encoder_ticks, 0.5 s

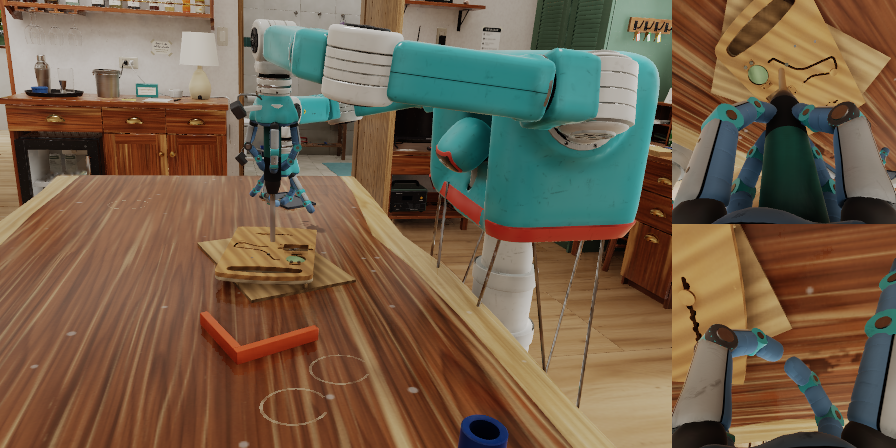R joints 61 52 -58 104 -105 92 17, 453 -232 831, 0 -1 -100, -73 -69 1, 7, tips 0 -10 111, 93 0 111, 0 10 111, -96 0 109. L joints 96 22 -69 77 -86 93 76, 471 -12 971, 0 -5 -100, 100 4 0, 20, tips 0 17 122, 17 0 122, 0 -17 122, -18 0 122. Torso joints 393. Base. Camera 477 953 1166, -12 -95 -30, -99 12 5
2737,2643,1387,3236,858,3099,2245,7,0,-10,111,93,0,111,0,10,111,-96,0,109,3135,2303,1268,2925,1067,3105,2913,20,0,17,122,17,0,122,0,-17,122,-18,0,122,393,0,0,2048

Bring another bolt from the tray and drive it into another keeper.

2662,2828,1419,3257,910,3040,1947,7,0,-10,111,96,0,108,0,10,111,-96,0,109,3136,2300,1268,2922,1066,3104,2914,6,2,-7,107,-19,-5,95,8,20,93,17,-2,91,393,0,0,2048
